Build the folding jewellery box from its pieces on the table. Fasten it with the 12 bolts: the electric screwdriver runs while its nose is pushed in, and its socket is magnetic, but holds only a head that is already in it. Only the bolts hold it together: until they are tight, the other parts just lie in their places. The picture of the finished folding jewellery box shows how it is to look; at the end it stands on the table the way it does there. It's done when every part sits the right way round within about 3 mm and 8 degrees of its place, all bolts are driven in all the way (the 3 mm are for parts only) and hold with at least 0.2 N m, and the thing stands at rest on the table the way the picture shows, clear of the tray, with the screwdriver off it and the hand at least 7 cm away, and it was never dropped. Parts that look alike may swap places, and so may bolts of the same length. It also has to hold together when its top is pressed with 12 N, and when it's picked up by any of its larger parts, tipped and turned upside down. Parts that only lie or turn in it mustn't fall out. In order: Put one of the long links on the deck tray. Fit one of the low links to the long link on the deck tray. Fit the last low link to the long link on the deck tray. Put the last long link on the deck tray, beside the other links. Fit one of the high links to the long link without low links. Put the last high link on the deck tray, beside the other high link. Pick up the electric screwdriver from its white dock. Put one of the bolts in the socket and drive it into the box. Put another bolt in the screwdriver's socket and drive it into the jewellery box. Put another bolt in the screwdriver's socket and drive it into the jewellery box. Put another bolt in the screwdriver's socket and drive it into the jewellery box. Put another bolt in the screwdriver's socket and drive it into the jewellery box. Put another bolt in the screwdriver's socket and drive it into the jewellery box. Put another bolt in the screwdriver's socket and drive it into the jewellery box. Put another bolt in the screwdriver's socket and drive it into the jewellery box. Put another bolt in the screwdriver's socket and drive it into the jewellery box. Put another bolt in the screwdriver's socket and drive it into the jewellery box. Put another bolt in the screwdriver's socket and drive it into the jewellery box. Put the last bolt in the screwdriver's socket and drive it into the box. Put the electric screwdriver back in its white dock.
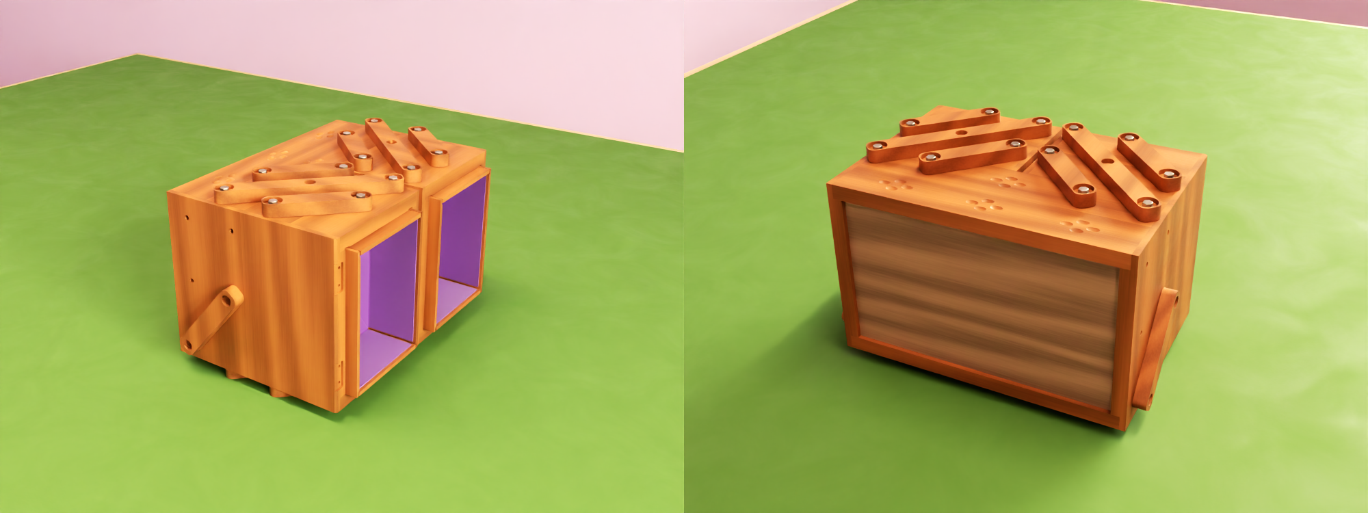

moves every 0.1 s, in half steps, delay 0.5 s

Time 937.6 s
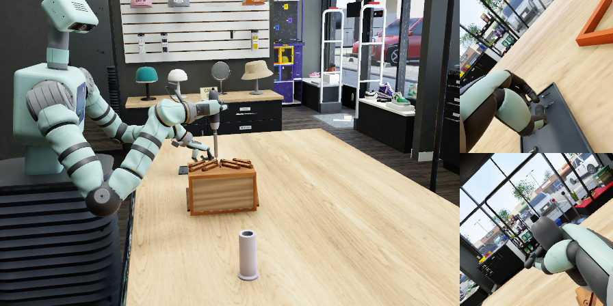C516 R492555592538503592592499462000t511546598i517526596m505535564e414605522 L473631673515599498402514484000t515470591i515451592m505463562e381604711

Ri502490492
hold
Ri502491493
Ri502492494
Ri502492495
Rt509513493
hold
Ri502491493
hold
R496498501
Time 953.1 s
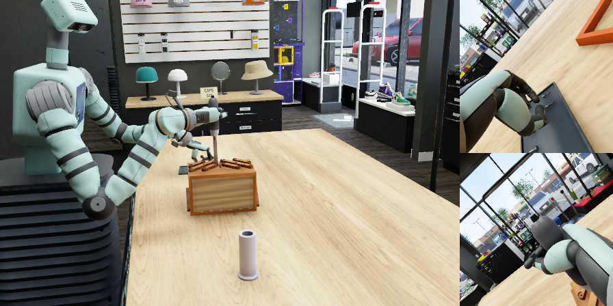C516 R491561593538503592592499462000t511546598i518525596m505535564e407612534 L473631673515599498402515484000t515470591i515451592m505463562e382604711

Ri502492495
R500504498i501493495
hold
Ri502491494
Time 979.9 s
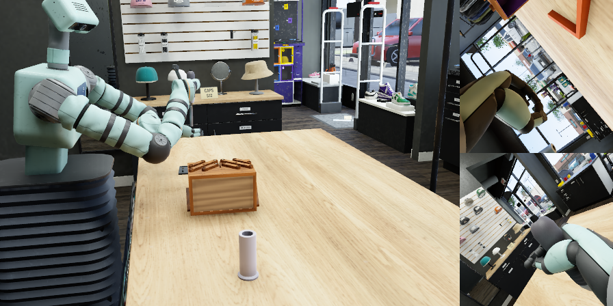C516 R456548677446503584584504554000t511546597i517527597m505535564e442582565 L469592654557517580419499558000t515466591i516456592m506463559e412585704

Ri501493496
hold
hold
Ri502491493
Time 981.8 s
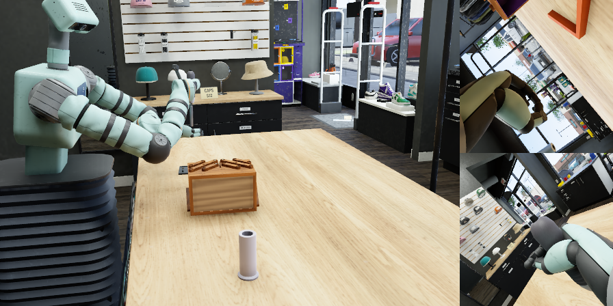C516 R456548677446503584584504554000t511546598i517525596m505535564e442582565 L469592654557517580419499558000t515466591i516456592m506463559e412585704

Ri502491493
hold
hold
Ri502492495
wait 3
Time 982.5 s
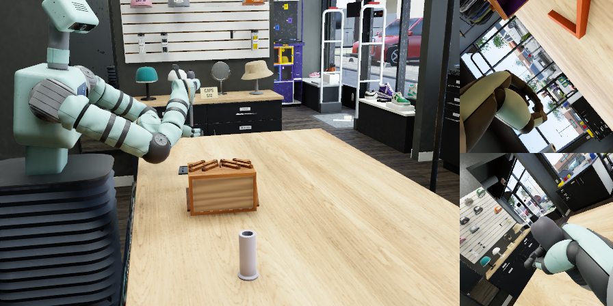C516 R456548677446503584584504554000t511546598i517526596m505535564e442582565 L469592654557517580419499558000t515466591i516456592m506463559e412585704

Ri502491493 Lt499499499
hold
R498494498
R505488493498502502500i502493495 Lt500499500
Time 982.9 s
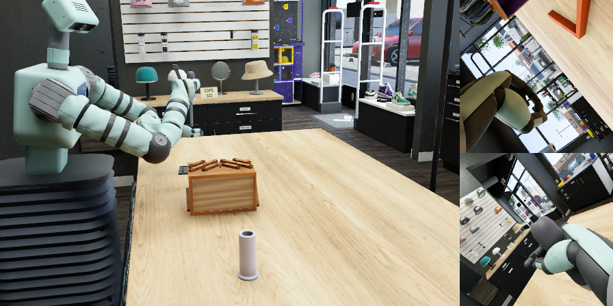C516 R456548677446503584584504554000t511546597i517527597m505535564e442582565 L469592654557517580419499558000t515466591i516456592m506463559e412585704

R514482486498506502500 Li500502499
R522480472498510502500t510513493i501493495
R531482461499514504500
R530494459498516502500
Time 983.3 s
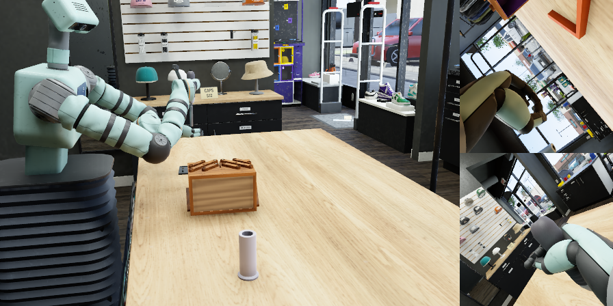C516 R456548677446503584584504554000t511546598i517525596m505535564e442582565 L469592654557517580419499558000t514466590i516456592m506463559e412585704

R525504464498514500500
R515510476498508498500
R506510485500504498500
hold
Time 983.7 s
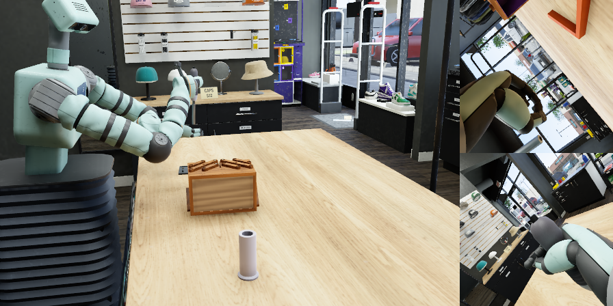C516 R462545672452502588587508548000t511546598i517526596m505535564e443582562 L469592654557517580419499558000t514466590i516456592m506463559e412585704

hold
hold
hold
R498496498
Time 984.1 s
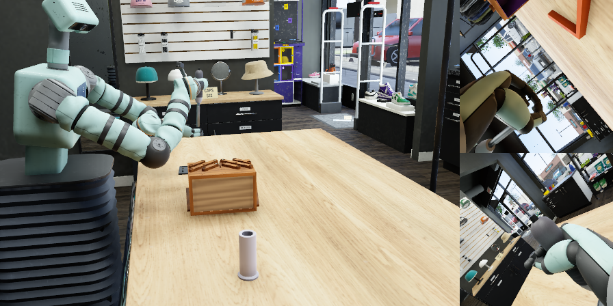C516 R466547667458503591591508542000t511546598i517526596m505535564e442584558 L469592654557517580419499558000t514466590i516456592m506463559e412585704

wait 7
Lt501499500
hold
hold
hold
hold
hold
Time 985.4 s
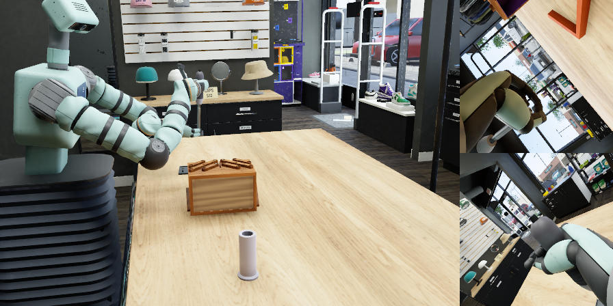C516 R466548666458502591591508541000t511546598i517526596m505535564e442585557 L469592654557517580419499558000t514466590i516456592m506463559e412585704

hold
hold
hold
hold
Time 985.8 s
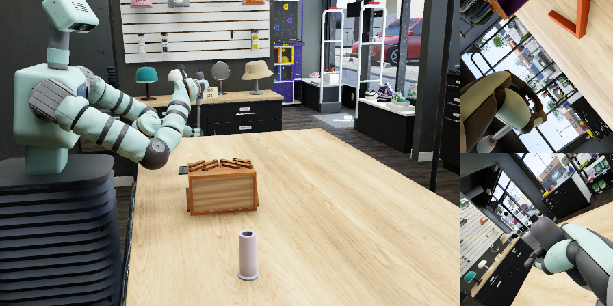C516 R466548666458502591591508541000t511546598i517526596m505535564e442585557 L469592654557517580419499558000t515466591i516456592m506463559e412585704

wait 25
Ri501493496
hold
hold
Ri502491493
hold
hold
Ri501493496
hold
R496498499498498500500i502493495
R490498501498492500500i502490493
R488496502500488500500i502491493
R490498499i502492494
hold
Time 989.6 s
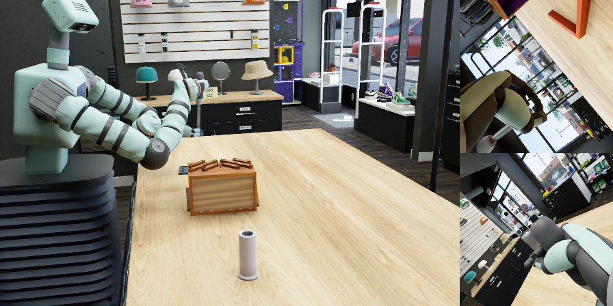C516 R466548666458502591591508541000t511546598i517526596m505535564e442585557 L469592654557517580419499558000t515466591i516456592m506463559e412585704

R498498498i501493495
R498498498i501493496
R498500498
R498502498i502492495
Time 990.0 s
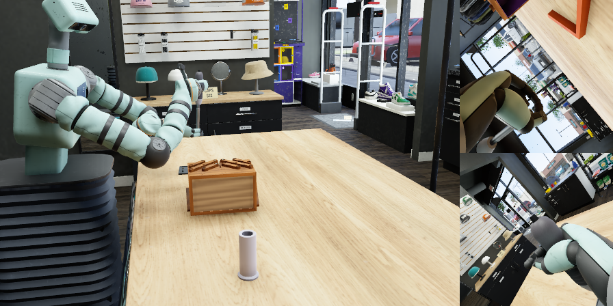C516 R465548667453502588588508546000t511546598i517526596m505535564e443583556 L469592654557517580419499558000t515466591i516456592m506463559e412585704

Ri502491493
R496500499
R494498499
R493496497i501493495
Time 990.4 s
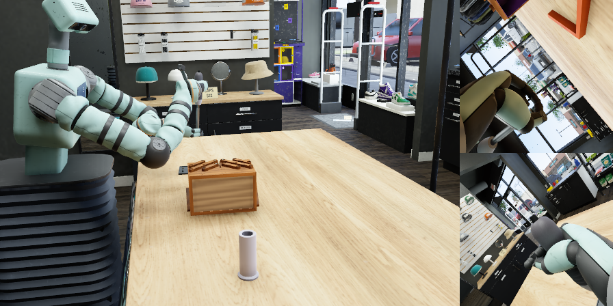C516 R465549667453502588588508547000t511546598i517527597m505535564e443583556 L469592654557517580419499558000t515466591i516456592m506463559e412585704

R493496497
R495496497
R497496496
R497496496
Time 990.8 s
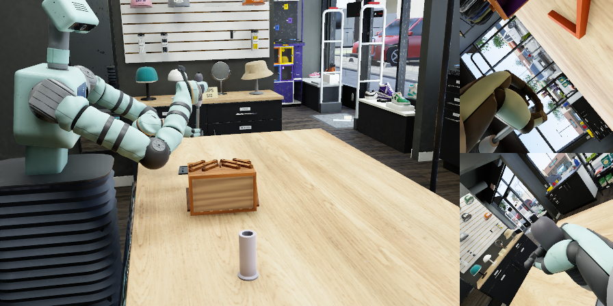C516 R464550666453502588588508547000t511546598i517525596m505535564e442584556 L469592654557517580419499558000t515466591i516456592m506463559e412585704

R500496498
R500496500500498500500
R498496500500494500500
R496496499500492500500
